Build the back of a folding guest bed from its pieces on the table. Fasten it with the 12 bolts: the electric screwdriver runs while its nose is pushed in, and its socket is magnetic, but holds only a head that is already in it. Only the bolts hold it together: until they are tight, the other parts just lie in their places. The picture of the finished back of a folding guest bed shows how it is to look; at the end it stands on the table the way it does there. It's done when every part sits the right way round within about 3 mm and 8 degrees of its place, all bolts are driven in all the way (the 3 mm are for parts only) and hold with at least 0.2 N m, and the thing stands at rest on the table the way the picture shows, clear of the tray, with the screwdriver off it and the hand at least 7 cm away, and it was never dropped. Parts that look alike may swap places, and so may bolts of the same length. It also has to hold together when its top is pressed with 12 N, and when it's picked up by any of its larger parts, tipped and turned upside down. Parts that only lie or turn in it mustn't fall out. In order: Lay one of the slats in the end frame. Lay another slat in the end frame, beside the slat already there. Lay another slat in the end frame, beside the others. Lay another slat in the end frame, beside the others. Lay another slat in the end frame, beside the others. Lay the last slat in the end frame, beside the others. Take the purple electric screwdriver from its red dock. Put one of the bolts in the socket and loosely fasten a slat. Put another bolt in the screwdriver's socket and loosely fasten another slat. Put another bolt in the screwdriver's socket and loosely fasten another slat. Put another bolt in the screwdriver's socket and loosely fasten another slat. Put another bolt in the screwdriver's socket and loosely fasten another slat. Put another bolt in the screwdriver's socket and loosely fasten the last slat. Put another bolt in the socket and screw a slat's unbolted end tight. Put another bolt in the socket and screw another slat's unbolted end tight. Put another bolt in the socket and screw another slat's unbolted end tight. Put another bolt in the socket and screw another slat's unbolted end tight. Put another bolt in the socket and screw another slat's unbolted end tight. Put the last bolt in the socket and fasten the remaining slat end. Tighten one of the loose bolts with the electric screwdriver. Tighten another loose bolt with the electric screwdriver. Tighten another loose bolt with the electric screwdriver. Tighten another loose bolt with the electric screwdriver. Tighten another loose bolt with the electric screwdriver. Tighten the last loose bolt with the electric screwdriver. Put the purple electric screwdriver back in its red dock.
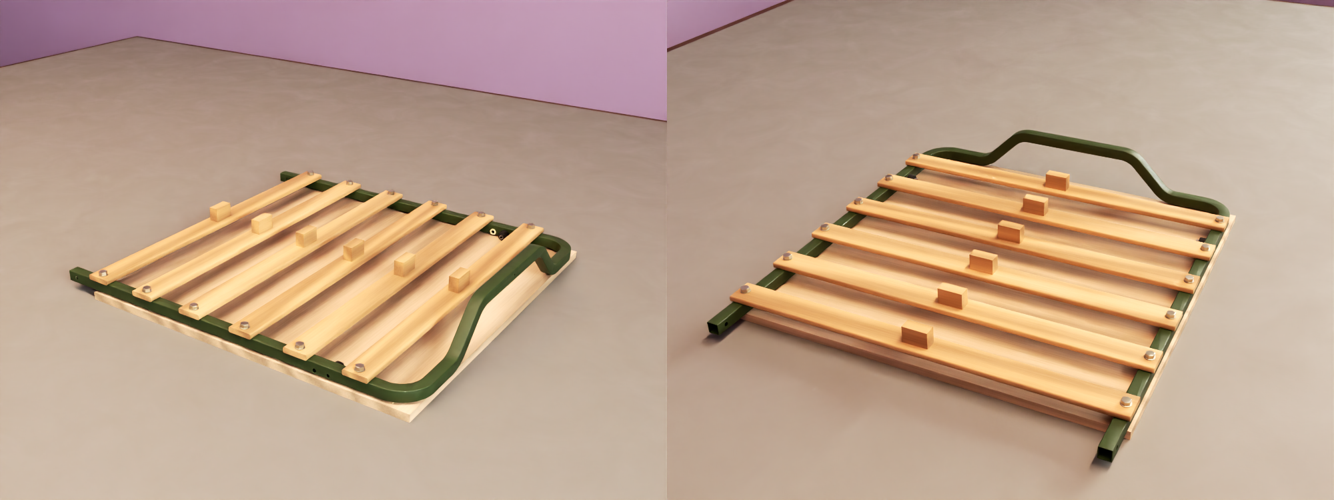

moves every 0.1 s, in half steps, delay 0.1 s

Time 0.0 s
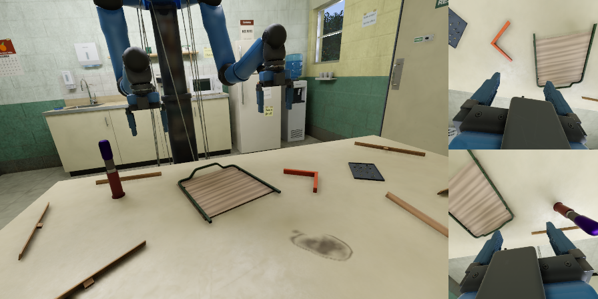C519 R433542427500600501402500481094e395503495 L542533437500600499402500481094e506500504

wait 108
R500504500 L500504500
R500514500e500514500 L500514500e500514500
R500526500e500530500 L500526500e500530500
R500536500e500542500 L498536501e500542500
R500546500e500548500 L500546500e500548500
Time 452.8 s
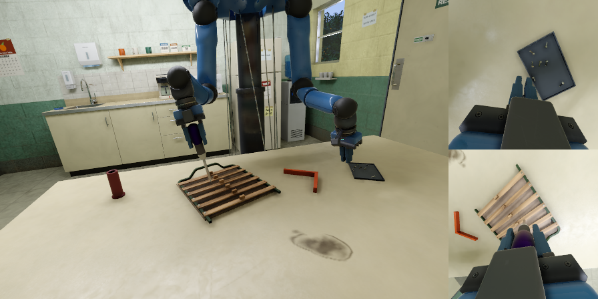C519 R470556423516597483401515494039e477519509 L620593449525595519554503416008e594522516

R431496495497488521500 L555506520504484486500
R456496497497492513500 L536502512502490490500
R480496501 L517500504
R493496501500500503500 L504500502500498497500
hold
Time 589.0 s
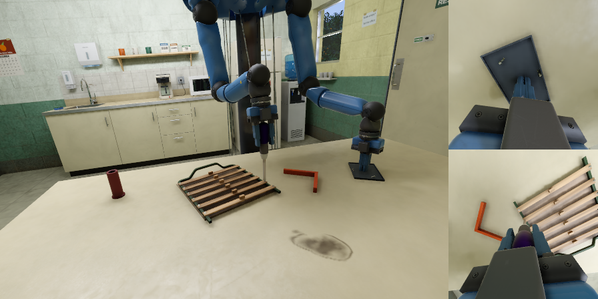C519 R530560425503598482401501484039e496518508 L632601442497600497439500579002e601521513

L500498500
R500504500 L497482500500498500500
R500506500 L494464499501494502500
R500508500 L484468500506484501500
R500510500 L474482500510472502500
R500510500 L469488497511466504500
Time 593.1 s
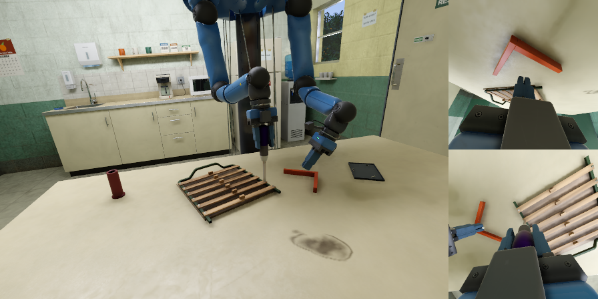C519 R530562425504598482401501484039e496519508 L568588431448585500498499400002e593520507

hold
hold
R500504500
R500500500
R500498500
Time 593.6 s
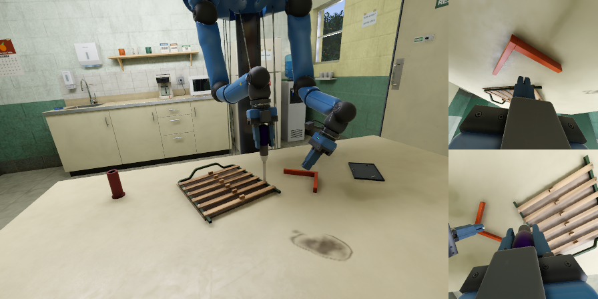C519 R530562425504598482401501484039e496519508 L568588430447585500498499400002e593520507

R500498500
hold
R500500500
hold
hold
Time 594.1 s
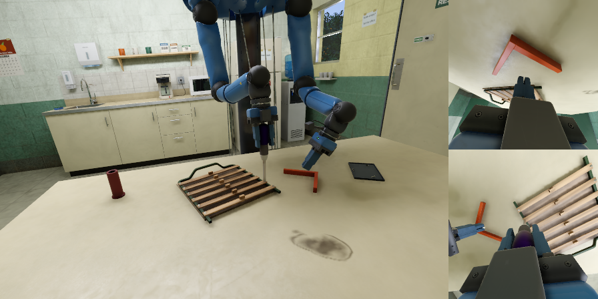C519 R530561425503598482401501484039e496518508 L568588430447585500498499400002e593520507

hold
hold
hold
hold
hold
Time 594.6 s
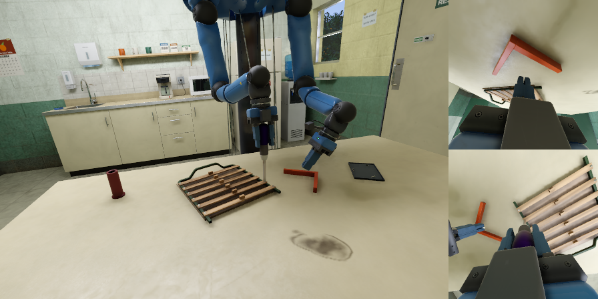C519 R530561425503598482401501484039e496518508 L568588430447585500498499400002e593520507

R497500500500500497500
R490500500499500493500
R483500498500500487500
R477500498502502483500
R473500499503502479500
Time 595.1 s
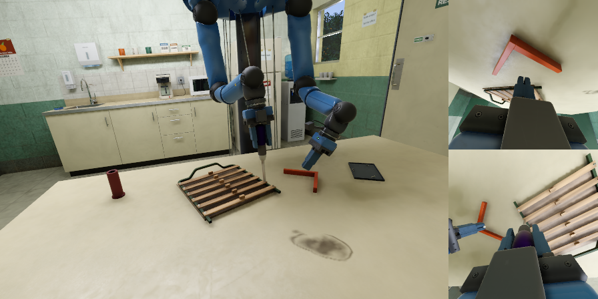C519 R528561425511598482402508484039e494519509 L568588430447585500498499400002e593520507

R469502497502500477500
R467504498502500475500
R465506498501500473500
R467506498502500475500
R470508499504500476500
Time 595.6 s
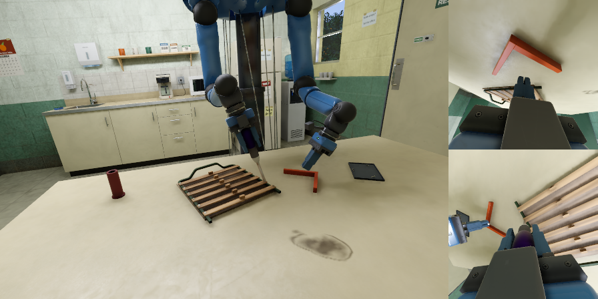C519 R519563424535592485407533485039e487520511 L568588430447585500498499400002e593520507

R479504499502500483500
R490498500
R497494500
R497492500
R497488500
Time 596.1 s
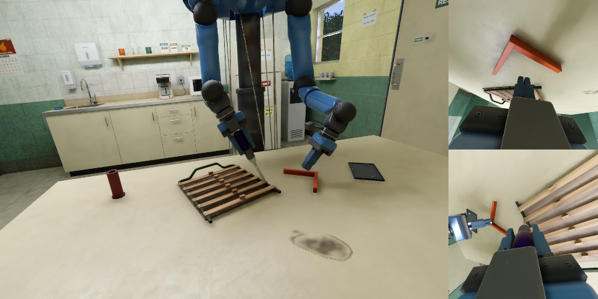C519 R515564423544589486411543486039e485520511 L568588430448585500498499400002e593520507

R494486499
R492482496
R492480494
R495484494
hold
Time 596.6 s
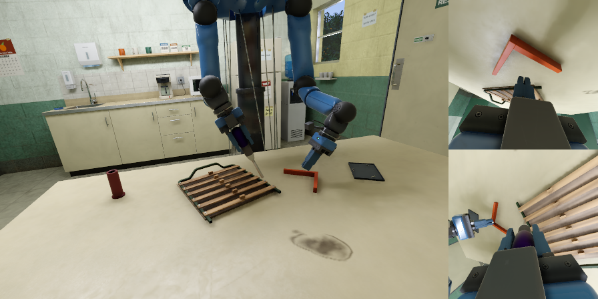C519 R513560422544589486411542486039e484520510 L568588430448585500498499400002e593520507

hold
hold
hold
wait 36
R505496503499498496500
R515494506495494491500
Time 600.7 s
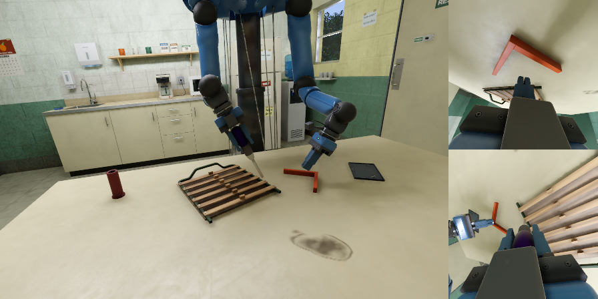C519 R514559422545588486411543486039e484520510 L568588430447585500498499400002e593520507

R529492510490490488500
R544490513485486481500
R555488517482482478500
R558486520481482477500
R556486518481482477500
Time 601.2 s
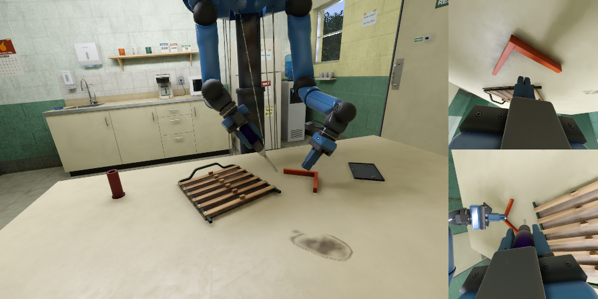C519 R525558425560578483421553469039e485521515 L568588430448585500498499400002e593520507

R552488516482482476500
R543488514486486480500
R529490510489490486500
R518492506492494491500
hold
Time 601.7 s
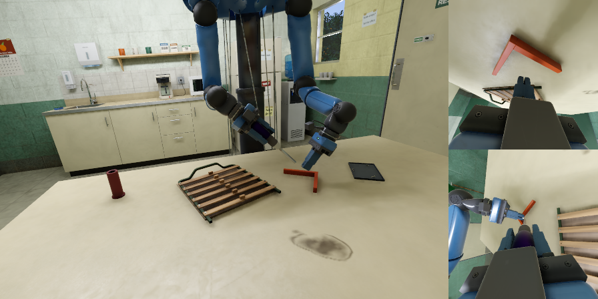C519 R536555429575564482437561452039e485522520 L568588430447585500498499400002e593520507

hold
R500498500
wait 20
L497496503
L493492504
L490490503
L490490503
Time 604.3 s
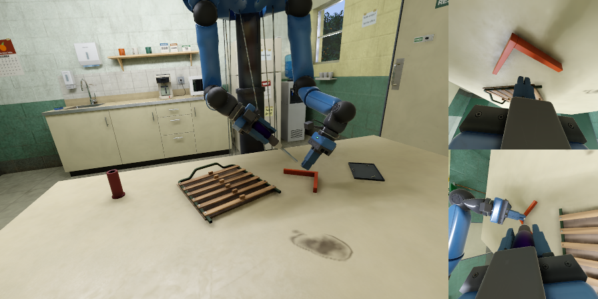C519 R537555429576563482437561452039e485522520 L567588431448585500498499400002e593520508

L491492502
L493492501
L494492499
L496494501
L497496503
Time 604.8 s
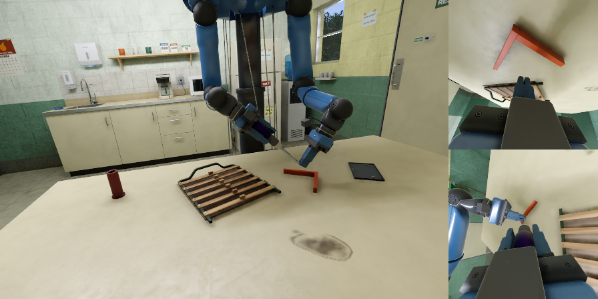C519 R537555429576563482437561452039e485522520 L565585431448585500498499400002e592520509

L497496503
hold
L498498501
L498498501
L498498504
L500496503
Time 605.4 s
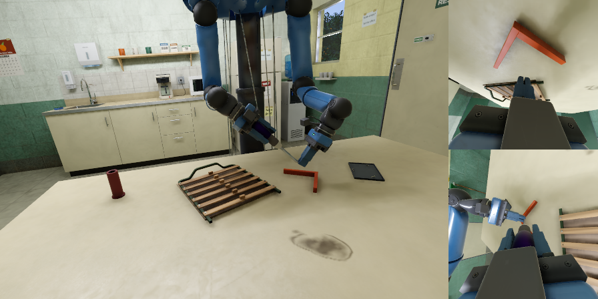C519 R537555429575563482437561452039e485522520 L564585431448585500498499400002e592520509

L500494500
L499494496
L496498495
hold
L497498503
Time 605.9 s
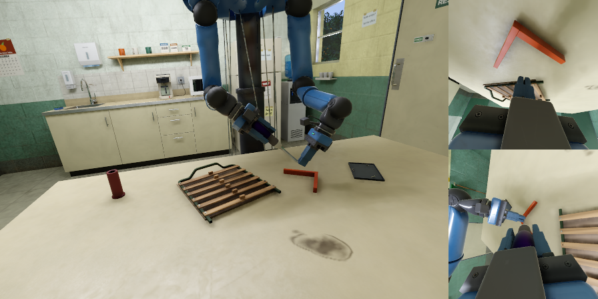C519 R536555429575563482437561452039e485522520 L564584431448585500498499400002e592520509

hold
L498496501
hold
L499496498
R501502502509508498500 L499496498501500502500
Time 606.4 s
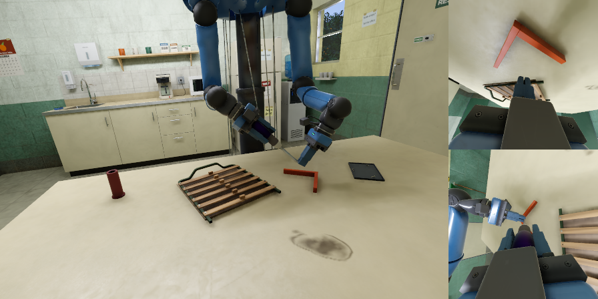C519 R536555429576563482437561452039e485522520 L564584431448585500498499400002e592520509

R500502500520520499500 L497496500
R500502500526526500500
R501502502527526498500 L497498503
R501504502527526498500
R501502502529528497500
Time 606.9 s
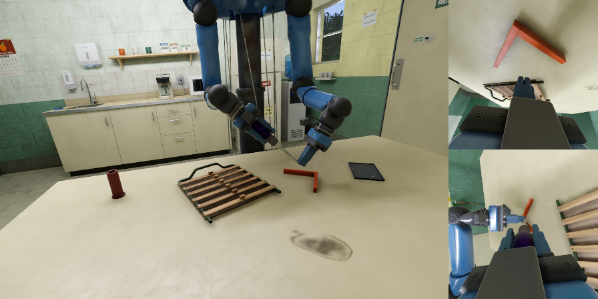C519 R536555429572567480431568478039e485522520 L564584431448585501498500400002e592520509

R501502502529528497500
R501502502527528498500
R498500501527528498500
R498500501527528498500
R498500501527528498500
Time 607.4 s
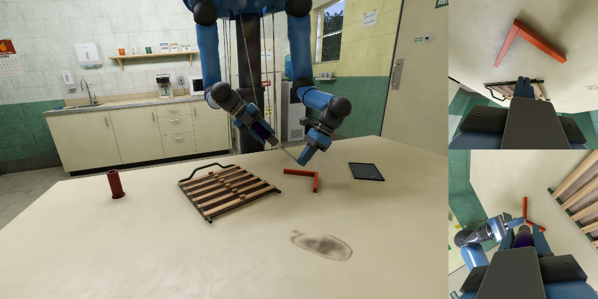C519 R536556429567571480430570515039e485522520 L564584431447585501498500400001e592520509

R498500501527528498500
R498500501527526498500
R498500501527526498500
R498500501510510500500
R500498500487488500500
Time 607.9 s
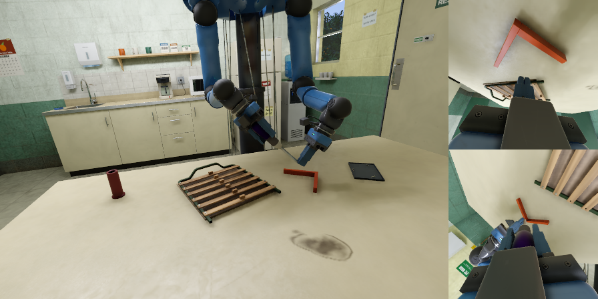C519 R535556429563576482438562548039e486522519 L564584431447585501498500400001e592520509

R500498500480480501500
R500498500483482501500
R500498500490490500500
R501498502496496501500
hold
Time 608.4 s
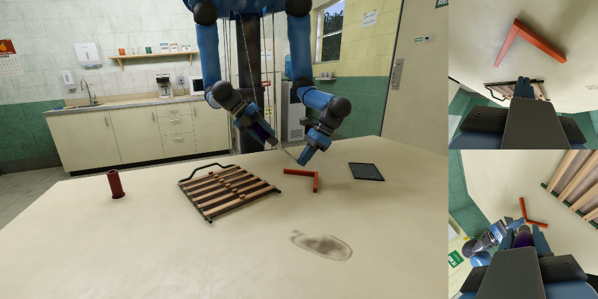C519 R535556429565573481433567531039e486522519 L564584431447585501498500400001e592520509

hold
hold
hold
hold
hold
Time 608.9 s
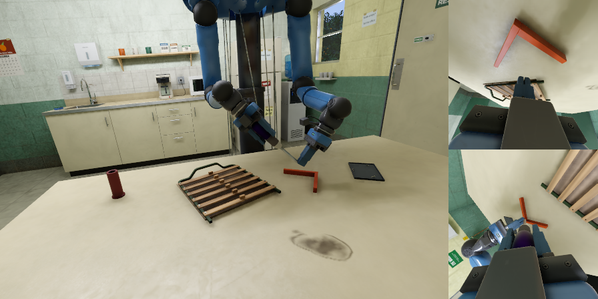C519 R535556429565574481433567530039e486522520 L564584431447585501498500400001e592520509

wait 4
L498500501500500500514
L498500501500500500509
hold
L500498500
R500498500
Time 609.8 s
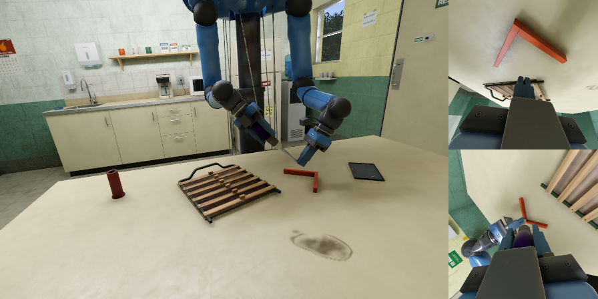C519 R535556429565574481432567530039e486522520 L564584431447585501498500400008e592520509

hold
L507504502
L520514502502496496500
R496494501 L531518503504490489500
R487486503498498504500 L536512506506484482500
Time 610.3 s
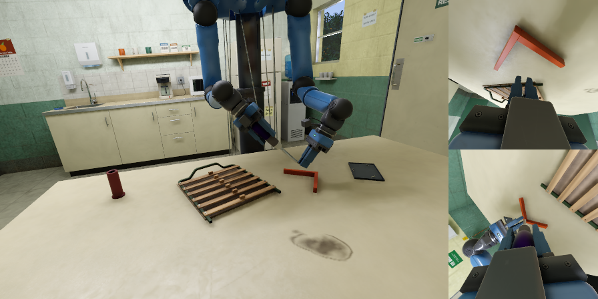C519 R535556429565574481432567530039e486522519 L566586431449586500500501400011e592520509

R484484506497492513500 L542506510509480477500
R487492506497486521500 L546504512511478473500
R491498508494484528500 L547506513511478473500
R489500509494484531500 L547508513511478473500
R489500509494482531500 L551506515511476473500
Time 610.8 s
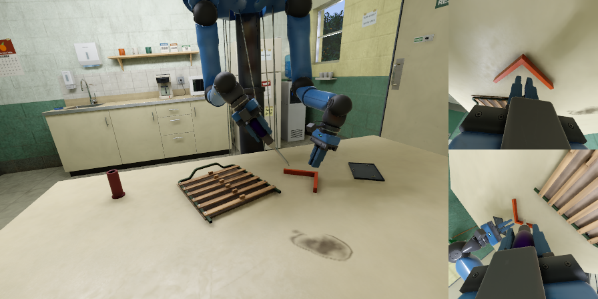C519 R532555430552584484419554520039e487522518 L579588434470595501521508403011e592521512

R489498509494482531500 L552506516511476473500
R489498509494482531500 L554506518511478473500
R489500509494482531500 L557506515511478473500
R489498509496482529500 L561506514511478473500
R488498507494482531500 L564504518511478473500
